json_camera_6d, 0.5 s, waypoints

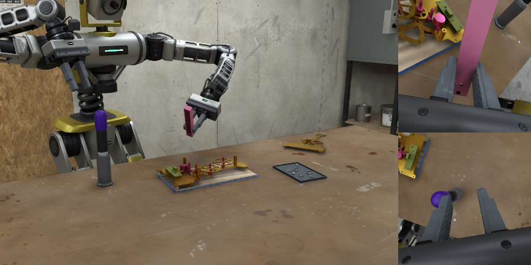R -313 -125 1084, 36 93 1, -53 22 -82, 33. L -28 -17 1355, -45 72 -53, -89 -34 30, 21. Base. Camera 450, -1 -97 -25
{"right": {"position": [-0.313, -0.125, 1.084], "rotation": [0.768, -0.292, -0.569, -0.526, 0.219, -0.822], "gripper": 0.033}, "left": {"position": [-0.028, -0.017, 1.355], "rotation": [-0.036, -0.605, -0.796, -0.892, -0.340, 0.299], "gripper": 0.021}, "base": [0.000, 0.000, 0.000]}

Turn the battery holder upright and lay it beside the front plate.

{"right": {"position": [-0.313, -0.125, 1.084], "rotation": [0.768, -0.293, -0.569, -0.526, 0.218, -0.822], "gripper": 0.033}, "left": {"position": [-0.011, -0.055, 1.313], "rotation": [0.419, -0.775, -0.473, -0.742, -0.593, 0.312], "gripper": 0.000}, "base": [0.000, 0.000, 0.000]}
